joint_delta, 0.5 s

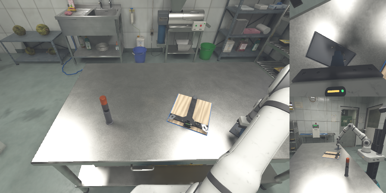R joints 46 47 96 0 37 147, 455 -414 16, 0 0 -100, 24 97 0, 0. Torso joints 455. Base. Head 0 43. Camera 6 151 731, 73 1 -69, 1 -100 0

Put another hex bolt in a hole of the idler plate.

R498511473500515502503 B500500500
